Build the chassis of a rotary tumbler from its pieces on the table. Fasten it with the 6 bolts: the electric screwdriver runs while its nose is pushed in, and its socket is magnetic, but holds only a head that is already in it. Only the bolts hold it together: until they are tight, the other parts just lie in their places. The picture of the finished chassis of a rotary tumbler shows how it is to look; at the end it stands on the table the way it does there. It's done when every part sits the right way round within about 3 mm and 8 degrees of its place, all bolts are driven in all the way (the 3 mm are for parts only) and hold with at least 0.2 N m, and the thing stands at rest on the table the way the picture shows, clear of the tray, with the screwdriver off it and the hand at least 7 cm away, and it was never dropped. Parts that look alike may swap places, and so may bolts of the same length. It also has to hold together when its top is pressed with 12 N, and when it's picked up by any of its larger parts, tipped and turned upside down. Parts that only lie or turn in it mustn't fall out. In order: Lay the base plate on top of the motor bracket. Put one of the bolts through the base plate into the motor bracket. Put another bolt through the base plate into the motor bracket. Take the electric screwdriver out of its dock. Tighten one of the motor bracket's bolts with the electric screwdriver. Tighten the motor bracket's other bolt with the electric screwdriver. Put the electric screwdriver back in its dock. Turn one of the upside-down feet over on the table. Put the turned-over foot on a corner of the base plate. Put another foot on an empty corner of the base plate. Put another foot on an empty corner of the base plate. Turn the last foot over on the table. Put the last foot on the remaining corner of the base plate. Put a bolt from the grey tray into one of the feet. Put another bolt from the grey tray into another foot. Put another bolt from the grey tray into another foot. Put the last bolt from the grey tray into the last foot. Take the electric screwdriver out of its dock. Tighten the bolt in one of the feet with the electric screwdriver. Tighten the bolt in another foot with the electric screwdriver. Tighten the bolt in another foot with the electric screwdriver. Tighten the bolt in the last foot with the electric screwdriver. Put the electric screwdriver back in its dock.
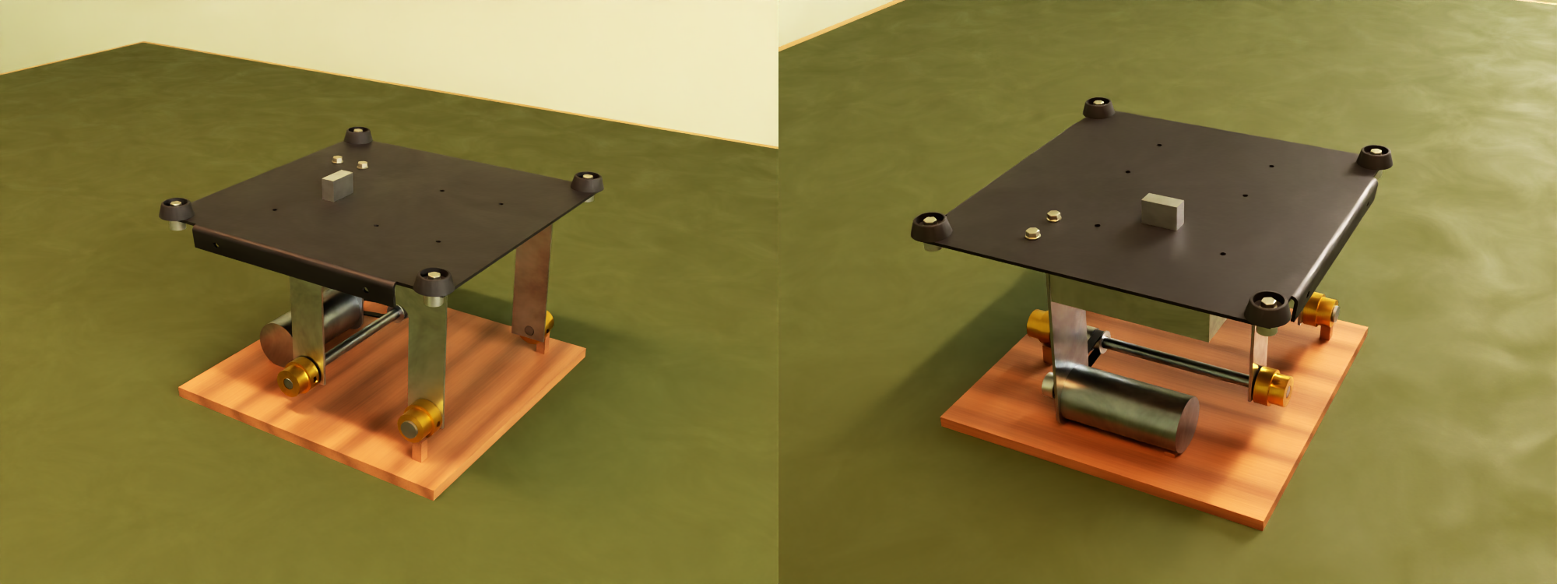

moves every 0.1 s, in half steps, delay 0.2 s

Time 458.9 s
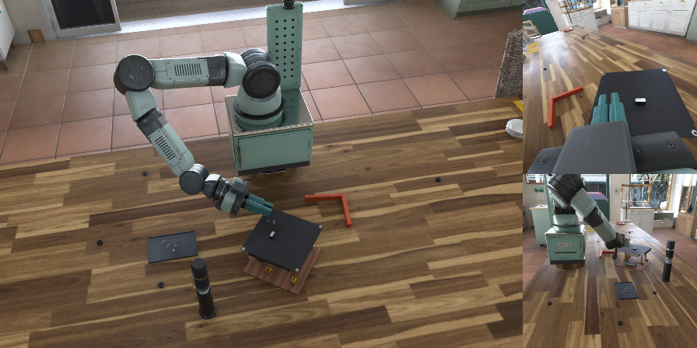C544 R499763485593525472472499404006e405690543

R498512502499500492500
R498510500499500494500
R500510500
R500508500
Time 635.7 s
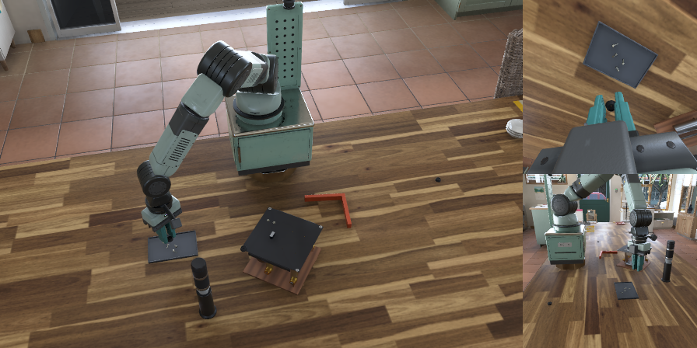C544 R430773470499600499564501577018e479652500

R597482468500470500500
R597484470500470500500
R597484468500470500500
R599486468500470500500
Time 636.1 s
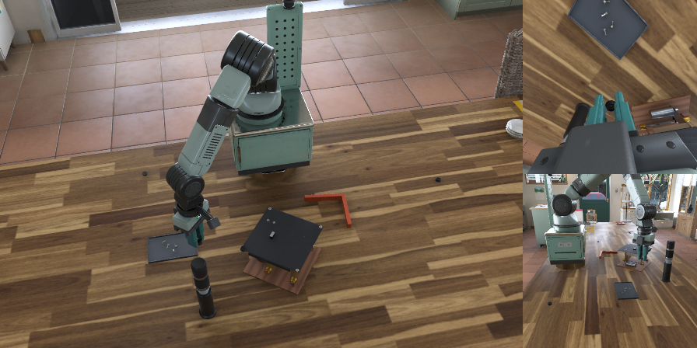C544 R451768463499600499545501589018e492648503

R597488468500470498500
R597490468500470498500
R599492466500470500500
R601492466500470500500
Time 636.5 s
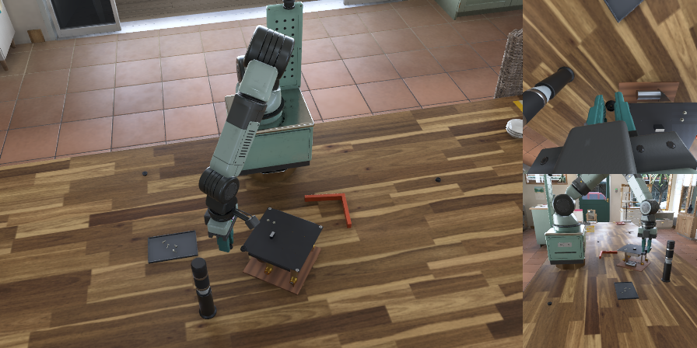C544 R473765456500600499524501597018e503647505

R601496468500470500500
R599498468500470500500
R595502468500472500500
R587508471500474498500
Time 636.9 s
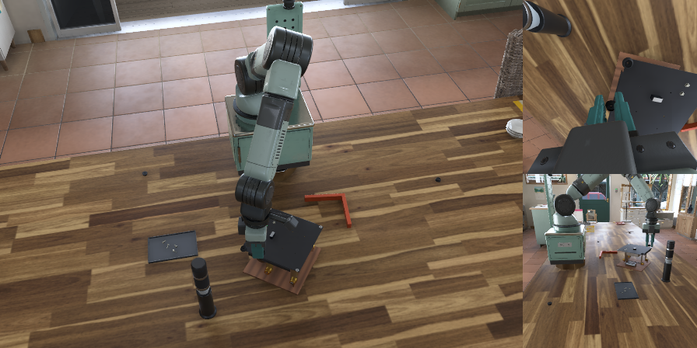C544 R495764449500600499501501600018e514650506

R568516478500480498500
R539522487500488500500
R519518494498494500500
R506508497
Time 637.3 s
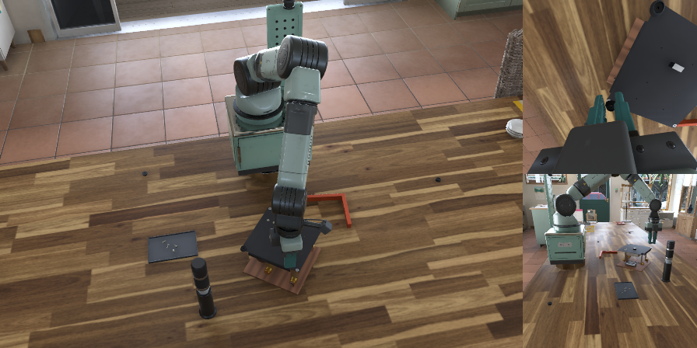C544 R511766443500600500484500599018e520655504

R500502500
hold
hold
hold
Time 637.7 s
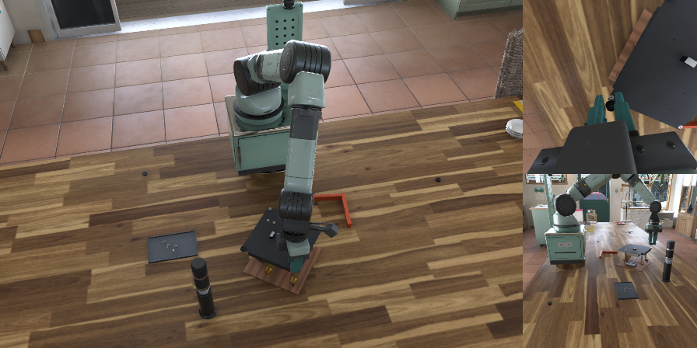C544 R513768442500600499482501598018e520655504

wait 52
R500502500
R500510500502498500500
R498516502
R498516502
R500514500
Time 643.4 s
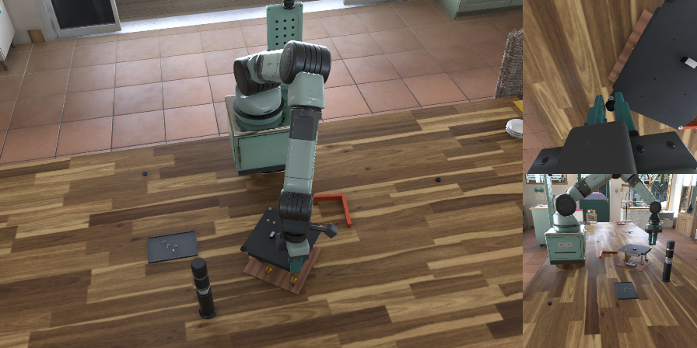C544 R513770442500600500482500598018e520657503

R500510500
R500508500
R500506500
R500506500
